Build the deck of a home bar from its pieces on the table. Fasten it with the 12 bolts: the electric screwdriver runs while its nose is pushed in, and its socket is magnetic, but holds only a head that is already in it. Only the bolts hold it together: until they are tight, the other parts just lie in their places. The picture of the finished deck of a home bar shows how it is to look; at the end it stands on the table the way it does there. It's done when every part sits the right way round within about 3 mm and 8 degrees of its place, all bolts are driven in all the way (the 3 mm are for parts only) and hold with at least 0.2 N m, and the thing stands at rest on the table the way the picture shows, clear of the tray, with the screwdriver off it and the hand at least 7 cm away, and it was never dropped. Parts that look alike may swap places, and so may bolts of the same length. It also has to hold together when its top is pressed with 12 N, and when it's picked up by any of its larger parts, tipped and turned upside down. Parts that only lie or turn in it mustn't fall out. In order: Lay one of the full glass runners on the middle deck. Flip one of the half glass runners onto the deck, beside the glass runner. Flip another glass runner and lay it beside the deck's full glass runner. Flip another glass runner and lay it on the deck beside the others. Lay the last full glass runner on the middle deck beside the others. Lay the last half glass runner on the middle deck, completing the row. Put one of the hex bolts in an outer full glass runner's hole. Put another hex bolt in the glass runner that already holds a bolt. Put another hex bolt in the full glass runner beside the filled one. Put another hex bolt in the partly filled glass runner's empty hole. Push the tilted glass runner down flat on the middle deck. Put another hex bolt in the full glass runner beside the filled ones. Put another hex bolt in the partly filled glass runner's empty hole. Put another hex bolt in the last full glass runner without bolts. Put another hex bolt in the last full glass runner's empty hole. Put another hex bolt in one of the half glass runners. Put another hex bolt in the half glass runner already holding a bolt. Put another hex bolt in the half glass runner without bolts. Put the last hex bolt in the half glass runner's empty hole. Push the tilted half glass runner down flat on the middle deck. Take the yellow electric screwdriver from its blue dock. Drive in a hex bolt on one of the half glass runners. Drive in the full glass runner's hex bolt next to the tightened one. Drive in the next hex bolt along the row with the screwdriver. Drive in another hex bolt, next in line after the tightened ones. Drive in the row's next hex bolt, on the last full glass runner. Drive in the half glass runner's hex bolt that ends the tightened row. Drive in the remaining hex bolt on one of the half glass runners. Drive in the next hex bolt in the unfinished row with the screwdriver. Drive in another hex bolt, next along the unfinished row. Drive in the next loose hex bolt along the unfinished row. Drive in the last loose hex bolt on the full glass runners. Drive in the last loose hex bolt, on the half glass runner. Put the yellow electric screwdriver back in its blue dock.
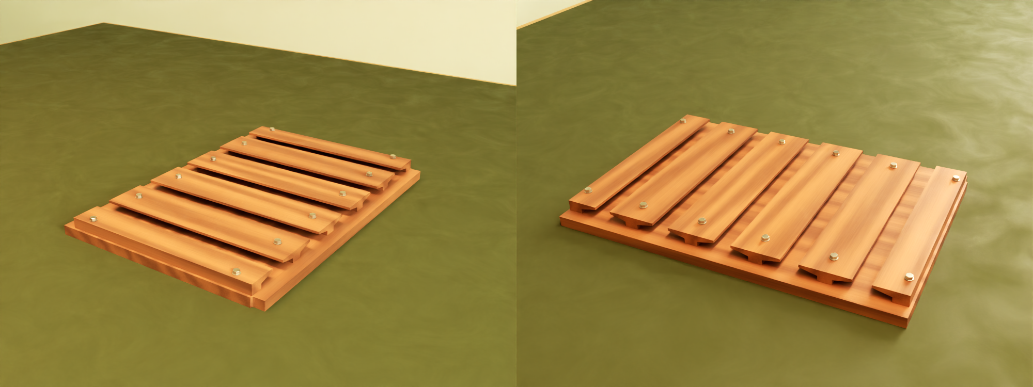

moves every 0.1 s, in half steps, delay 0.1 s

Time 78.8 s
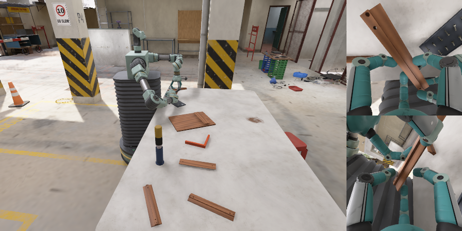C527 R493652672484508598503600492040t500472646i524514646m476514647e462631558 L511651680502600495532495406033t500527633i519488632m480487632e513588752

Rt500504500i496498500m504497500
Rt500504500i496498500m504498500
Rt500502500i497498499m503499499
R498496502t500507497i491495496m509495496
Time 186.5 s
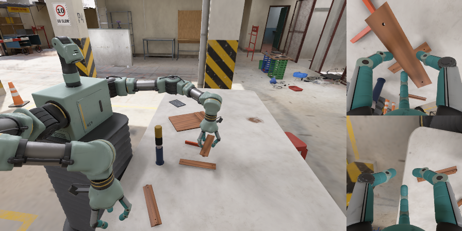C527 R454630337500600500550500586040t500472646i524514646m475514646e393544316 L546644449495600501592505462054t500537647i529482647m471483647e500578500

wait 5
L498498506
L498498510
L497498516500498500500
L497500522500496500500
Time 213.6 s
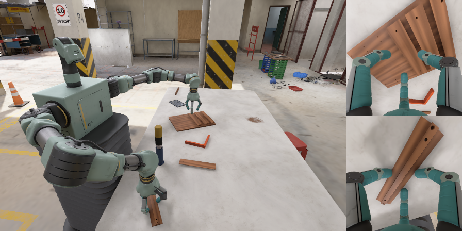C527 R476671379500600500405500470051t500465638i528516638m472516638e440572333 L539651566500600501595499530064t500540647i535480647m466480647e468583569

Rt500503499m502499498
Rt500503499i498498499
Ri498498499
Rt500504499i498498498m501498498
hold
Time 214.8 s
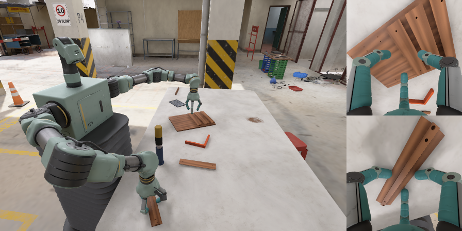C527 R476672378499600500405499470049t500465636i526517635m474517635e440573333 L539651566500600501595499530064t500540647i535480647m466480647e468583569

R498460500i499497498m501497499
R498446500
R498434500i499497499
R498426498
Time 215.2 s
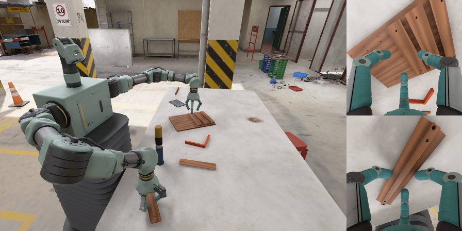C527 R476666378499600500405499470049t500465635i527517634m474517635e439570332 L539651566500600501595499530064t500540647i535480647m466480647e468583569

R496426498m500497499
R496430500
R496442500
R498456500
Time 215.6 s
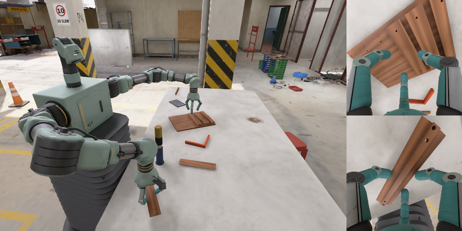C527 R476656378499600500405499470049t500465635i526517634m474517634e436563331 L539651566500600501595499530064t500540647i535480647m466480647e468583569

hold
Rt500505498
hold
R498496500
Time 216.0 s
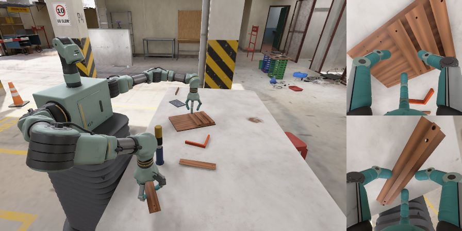C527 R476652378499600500405499470049t500465635i526517634m474517634e435559331 L539651566500600501595499530064t500540647i535480647m466480647e468583569

Ri500497500
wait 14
Rm499496500
hold
hold
hold
hold
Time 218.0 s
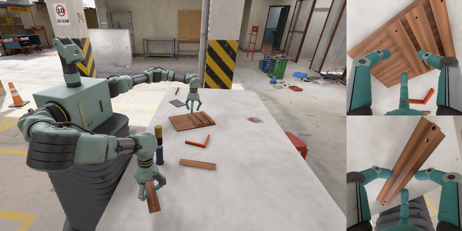C527 R476651378499600500405499470049t500465635i526517635m474517635e435559331 L539651566500600501595499530064t500540647i535480647m466480647e468583569

Rm500497499
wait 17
R500498498500502500500 L496496490498502498500
R504496498500504500500 L495496478494506494500t500499500i499501500m501501500
R512496496500510500500 L492496454488514488500
R520496497500514498500 L489498430483522481500t500498500i498501500m502501500e473500521
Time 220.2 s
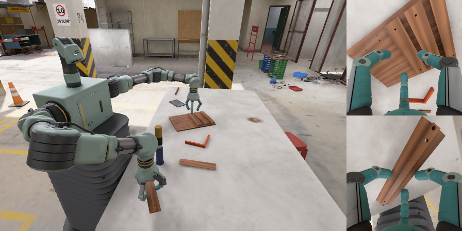C527 R476651378499600500404499471049t500465635i526517635m474517634e435559332 L539651564502600500596498528063t500540647i534480647m466480647e468583569

R530496495500518498500 L486498403475530475500t500495499i494503499m506504498
R540494494502524496500 L482496383469538471500t500489497i487507496m514508496
R552494490502528496500 L481496369465542467500t500482495i479512492m522512492
R560494490502534496500 L479496363463544465500t500501501i502499501m498499501
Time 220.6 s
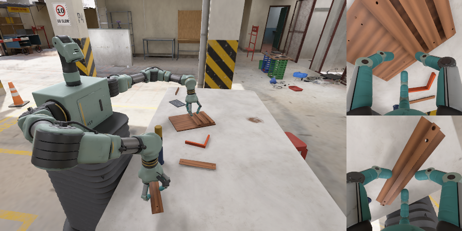C527 R481651378500600500402500480049t500465635i526517635m474517634e436560333 L538651550513598487598489514044t500531645i526485644m475486644e462583574

R568494489500538496500 L477496361461546465500
R572494489500542496500 L477498363461546465500t500508503i510494505m489494505
R573492487500544496500 L481498365461546465500m496497502
R571494487500542496500 L485498365461546465500t500498500i499500500m500500501
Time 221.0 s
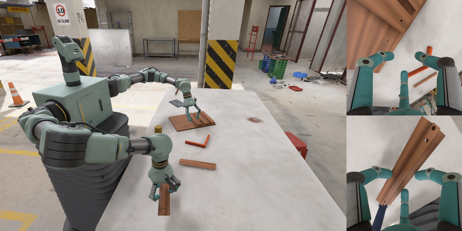C527 R492650376501600501400501500049t500465635i526517635m474517634e440561335 L535651529525590464596472494051t500534647i529483647m472484647e457585577

R565494486500538496500 L487498365461546465500t500496499i495503499m505503499
R558494488500534496500 L487498365461546465500t500498500i498501500m502501500
R548494490500530496500 L485496365461546463500
R540496494500524496500 L483494363461546463500
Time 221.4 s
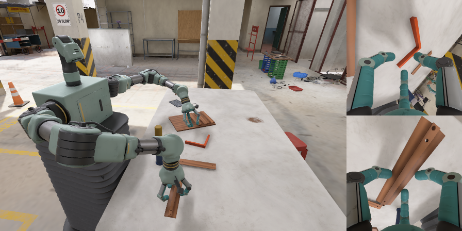C527 R502650374503600500402503520049t500465635i526517635m474517634e444564339 L534650508528576441585452479045t500531646i526485646m474485647e457588577

R530496493500518496500 L483496363461546463500e539540467
R522496495500514496500 L483498361463546463500m499500500
L485500361463544465500
L487500361463544465500
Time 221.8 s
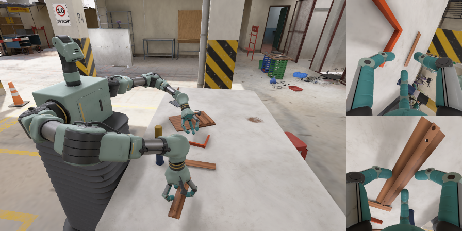C527 R507650373505600500405504530049t500465635i526517635m474517634e446565342 L532650486524557422568432472046t500531647i527484647m473485647e462593573

R500498498500502500500 L489500361461544465500
L491498360461546463500
L491498360461546463500
L491496360461546463500
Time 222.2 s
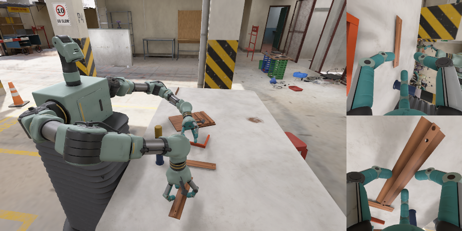C527 R508650373505600500405505532049t500465635i526517635m474517634e446565342 L530650465512537408547416472047t500531647i527484647m473485647e469605564

L489498359461546463500
L489496361461546465500e557582364
L487498361463544465500
L487496359463544465500
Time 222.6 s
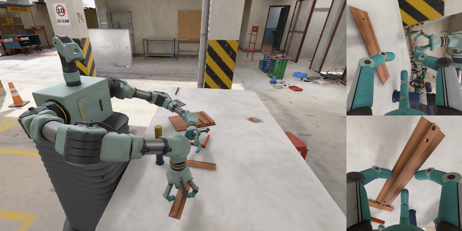C527 R508650373505600500405505532049t500465635i526517635m474517634e446565342 L529649444494518402525405481047t500531647i527484647m473485647e477620547

L483496361467540467500
L481498363471536471500
L475500371479526477500
L471500381485518485500
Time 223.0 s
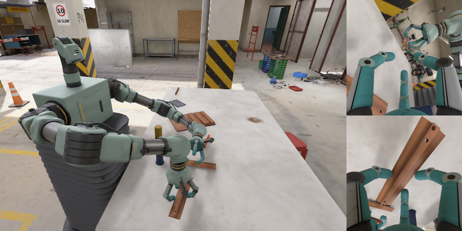C527 R508650373505600500405504531049t500465635i526517635m474517634e446565342 L526649423475503403506400495047t500531647i527484647m473485647e485628523

L468498395492510492500
L469496411
L475496431
L482498449
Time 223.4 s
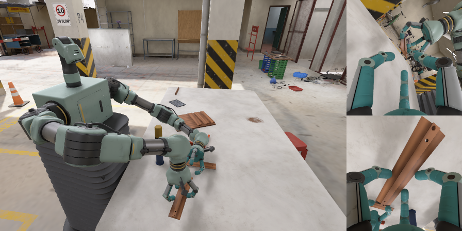C527 R508650373505600500405504531049t500465635i526517635m474517634e446565342 L522649407469500405501400500047t500531647i527484647m473485647e487630506

L487498469
hold
hold
hold
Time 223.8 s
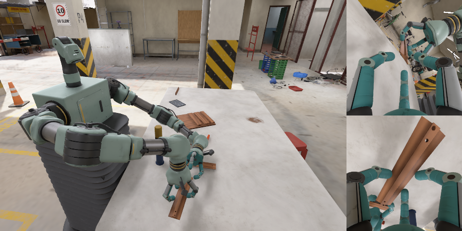C527 R508650373505600500405504532049t500465635i526517635m474517634e446565342 L520650402469500405501400500047t500531647i527484647m473485647e486631502

hold
hold
L498496500
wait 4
L492498498
L488500496502496500500
L480502487506494502500
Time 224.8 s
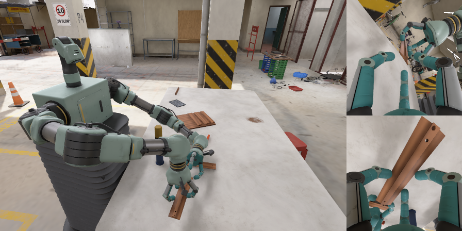C527 R508650373505600500405504532049t500465635i526517635m474517634e446565342 L520650401469500405501400500047t500531647i527484647m473485647e486631502

L477504479508492504500
L475502467508494502500
L477500461
L481498461
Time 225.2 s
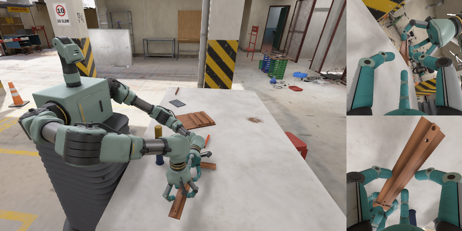C527 R508650373505600500405504531049t500465635i526517635m474517634e446565342 L518651398472503404502400496047t500531647i527484647m473485647e485632504

L483498465
L487498473
L491498484500500500500
hold
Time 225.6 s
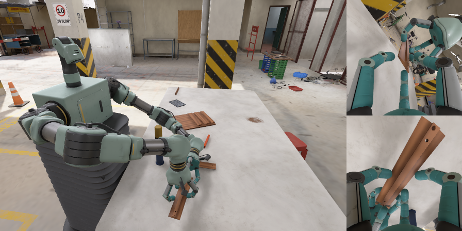C527 R508650373505600500405504532049t500465635i526517635m474517634e446565342 L515651393473504404502400495047t500531647i527484647m473485647e485633501

L496496496
L496496498
hold
hold
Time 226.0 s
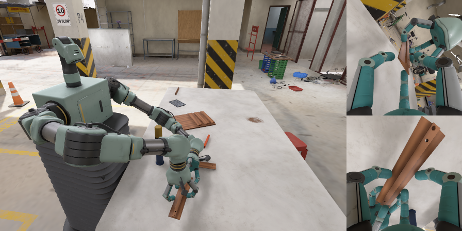C527 R508650373505600500405504531049t500465635i526517635m474517634e446565342 L515651392473504404502400495047t500531647i527484647m473485647e485633500

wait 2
Lt500495500i496503500m505503500
L498494502
Lt500495500i495503500m505503500
L498492502t500495500i495503500m505503500
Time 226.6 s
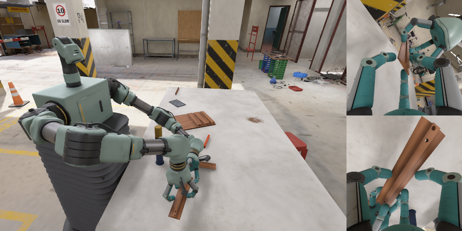C527 R508650373505600500405504532049t500465635i526517635m474517634e446565342 L515651392472504404503400495038t500527647i524487647m477487647e485633500

L498492500t500495500i495503500m505502500
L496492500t500495500i495503500m505503500
Lt500495500i495503500m505503500
Lt500495500i495503500m505503500
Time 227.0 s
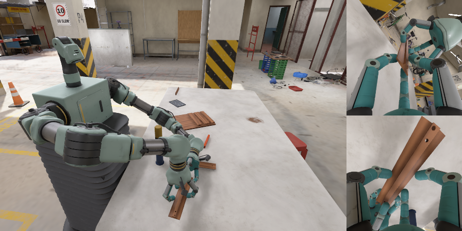C527 R508650373505600500405504532049t500465635i526517635m474517634e446565342 L515650392472504404502400495026t500521647i518490647m482490647e485633500

L498496502t500498500i497501499m503502499
Lt500492497i490506495m511506495
Lt500487494i483510490m517510490
Lt500481490i478513485m523514484
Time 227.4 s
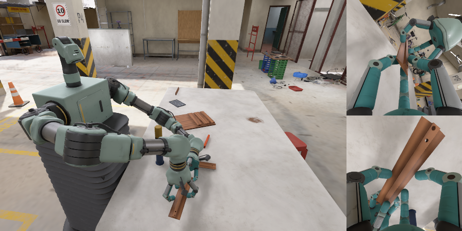C527 R508650373505600500405504532049t500465635i526517635m474517634e446565342 L515650392472504404502400495012t500516646i511493645m489493645e485633500

Li484511488m516512488
Lt500481490i485511489m512512491
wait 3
Lm511513491
hold
hold
Ri500496499
Lt500481489
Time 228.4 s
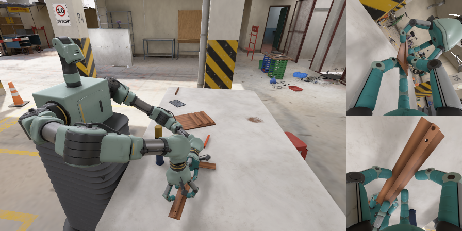C527 R508650373505600500405504531049t500465635i527517635m474517634e446565342 L515650392472504404502400495005t500515646i505495643m494494643e485633500

Lm510514491
hold
Rt500505498i500497499m500498500
Rt500502499i500499500m500499500 Lt501481489
Rt500499501i500500501m499500501 Lt501481489m510514491
Rt500497503i502501503m498501503 Lt501481489
Ri502502504m497502504 Lt501481489m510514491
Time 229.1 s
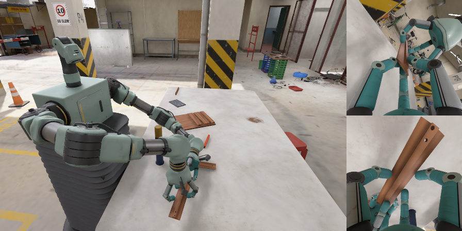C527 R508650373505600500405504531049t500465636i527517635m473517634e446565342 L515650392472504404502400495005t500515646i505495642m494495643e485633500

Rt500499502i503501503 Lt501481489
Lt501485492i487510490m517508488
Rt500501499i502500500m498500500 Lt501485492
Rt500500501i504501502m497501502 Lt501485492
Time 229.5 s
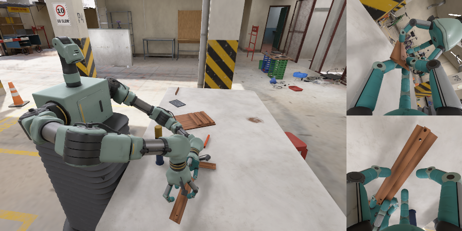C527 R508650373505600500405505532055t500462639i530518639m470519638e446565342 L515650392472504404502400495000t500511644i502496641m492499643e485633500

Rt500497504i505502505m495502505 Lm518507488
Lt501486491
Rm497501503 Lt501486491
Rt500500501 Lt501486491
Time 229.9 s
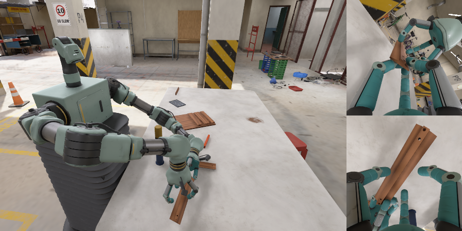C527 R508650373505600500405505532064t500460642i535520643m466520642e446565342 L515650392472504404502400495000t500511644i503495641m493499643e485633500

Lt501486492
Rt500498502i501501501m499500501 Lt501486492
R498494502 Lt501486492
R498488502t500497503i503501503m498501503
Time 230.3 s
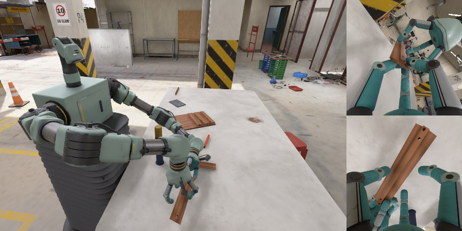C527 R508650373505600500405505532067t500459644i536521644m464521644e446565342 L515650392472504404502400495000t500511644i503495641m493499643e485633500

R498478500t500497503i503501503m498502503
R498466500t500497502i503501502m498502502
R498450498500500502500t500494501i505503501m495503501 Lt501486491
R498434500500500504500t500497500i502502500m498501500e499462514 Lt501486491
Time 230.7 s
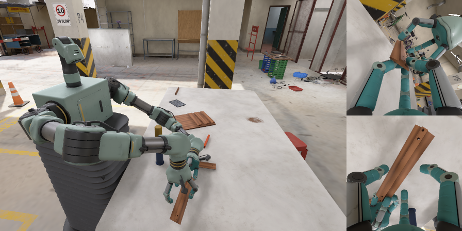C527 R508647373505600500405504531074t500455647i539522647m461523647e446564342 L515650392472504404502400495000t500511644i503495641m493499643e485633500

R498418500500500506500t500491500i508505500m492505500
R498410502500500508500t500497500i503502500m497501500 Lt501486492
R498416500t500491500i508505500m492505500 Lt501486492
R498430502502500506500m494503500 Lt501486492
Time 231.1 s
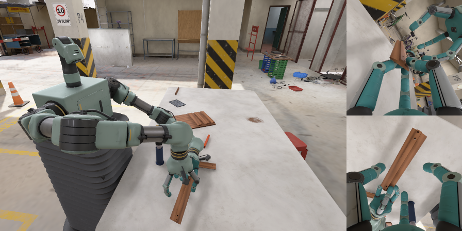C527 R508635373502600500405502532087t500448647i545526647m455526647e445557344 L515650392472504404502400495000t500511644i503495641m493499643e485633500

R496454502 Lt501486492
hold
hold
hold
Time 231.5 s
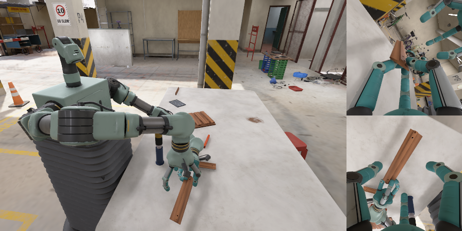C527 R508629373500600501405499531099t500442647i550529647m450529647e444553345 L515650392472504404502400495000t500511644i503495641m493499643e485633500

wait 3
Rt500496501i503502501m497502501
Rt500488501i510505501m490506501
Rt500483501i516509500m484509500
Rt500482499i517509499m483510499
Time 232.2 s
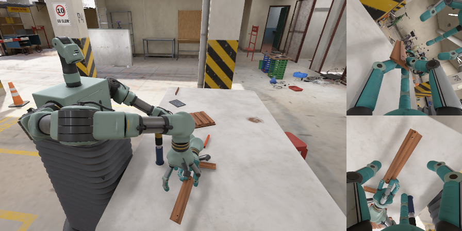C527 R508628373499600501405499531109t500437648i554531648m446531648e444552345 L515650392472504404502400495000t500511644i503495641m493499643e485633500

Rt500487499
Rt500493499
hold
hold
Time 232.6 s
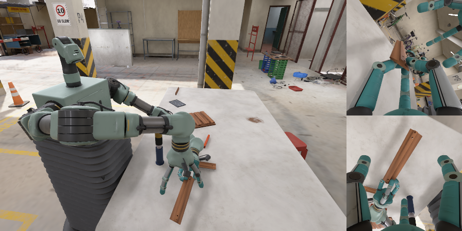C527 R508628373499600501405499531142t500418647i571540647m429541647e444552345 L515650392472504404502400495000t500511644i503495641m493499643e485633500

Rt500501500
Rt500502500i499500500m501499500
Rt500510500i492496500m508495500 L498494500502500506500
Rt500512500i490494500m510494500 L498492500503500516500
Rt500511499i491495499m509495499 L498486498507502532500
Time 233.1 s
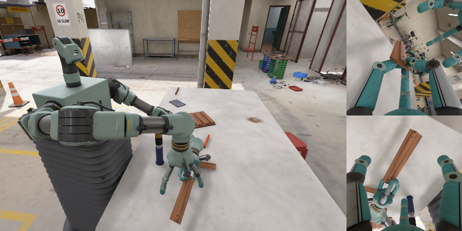C527 R508628373499600501405499531136t500424647i566538647m434538647e444552345 L515650392472504404504400495000t500511644i503495641m493499643e485632500

Rt500508499i491495499m509495499 L498482496512502550500
Rt500506500i491495500m510494500 L500476494517504573500e515474481
Rt500505500i490494500m511494500 L500472494523502591500
Rt500505500i489494500m511494500 L500472496526502603500
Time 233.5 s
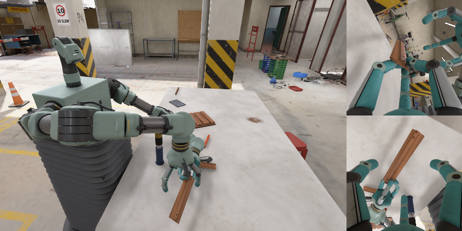C527 R508628373499600501405499531113t500434646i556532647m445532646e444552345 L515648391471503404524404490000t500511644i503495641m493499643e486631499

Rt500507500i490494500m511494500 L500472500530502609500
Rt500508500i490494500m511494500 L498474502534500611500
Rt500508500i496497500m504497500 L498472504536500613500
Rt500508500i496498500m504497500 L496476504538500614500t501485491
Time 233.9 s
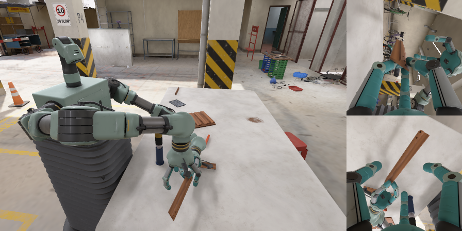C527 R508628373499600501405499531089t500442647i544525647m458525646e444553345 L516644391469500405571433477000t500511644i503495641m493499643e489627499

Rt500509500i496498500 L498480502538500614500t501485491
Rt500509500 L498486502538500614500t501485492
Rt500504500i492495499m508496499 L498488500538500614500t501485492e514466493
Rt500515497i478487494m522488494 L496492500538500614500t501486492
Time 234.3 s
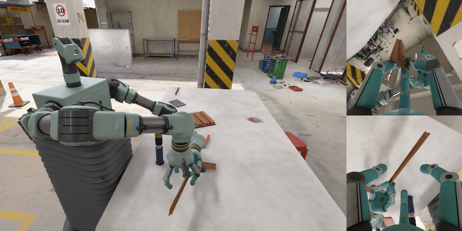C527 R508628373499600501405499531074t500454647i538522647m461522647e444552345 L516642391469500405595497469000t500510644i503495641m493498643e491622501

Rt500525493i467481487m533481487 L498496500538500614500t501486491
Rt500499500i507504501m493504501 L498502500538500614500t501486491
Rt500489503 L500506500538500614500t501486491
R498508502 L500508500536500613500t501486492
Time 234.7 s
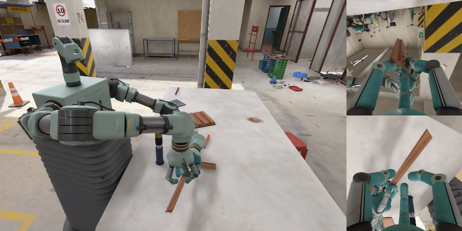C527 R508628373499600501405499531028t500471643i516509640m484509640e444552345 L516641391469500405583550474000t500510644i503495641m493498643e493618500

R500524502498500500500 L500512500536500611500t501486492
R500530502 L500512500534500605500t501486492
L500514500532500595500t501486492
L500510500527500577500t501486492
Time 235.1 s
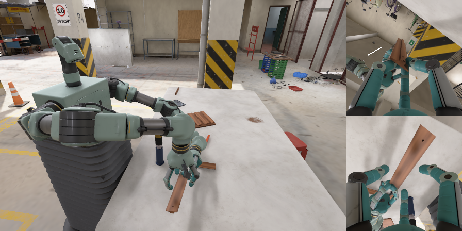C527 R508631373499600500405499531071t500456647i538522646m463522646e445554345 L516644391469500405540591487000t500510644i503495641m493498643e494616498

R498502500 L500506500520500559500t501486491
L498504500513500539500t501486491
Lt501486492
Lt501486492
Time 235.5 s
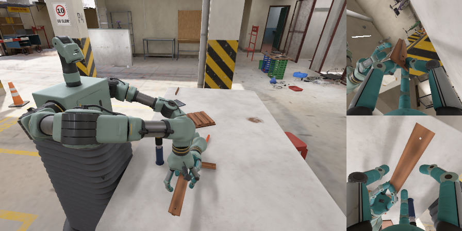C527 R508633373499600500405499531071t500456647i538522646m462522646e445555345 L516645390469500405505600499000t500510644i503495642m493498643e494614497

Lt501486492i487511490
Lt501486492
Lt501486492
Lt501486492
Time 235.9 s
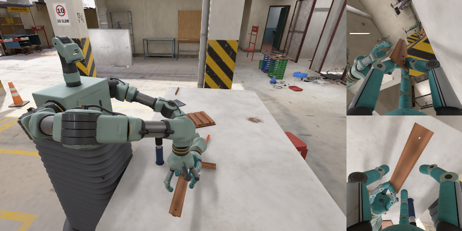C527 R508633373499600500405500531071t500456647i538522646m462522646e446555345 L516646390469500405501600500000t500510644i503495642m493498643e494615496

Lt501486492
Lt501486492
Lt501486492
Lt501486492
Lt501486492
Lt501486492
Lt501486492
Lt501486492
Lt501486492
Lt501486492
Lt501486492
Lt501486492
Lt501486492
Lt501486492
Lt501486492
Lt501486492
R496500502500500498500 Lt501486492
R494508504498498496500 Lt501486492
R492520506498494490500 Lt501486492
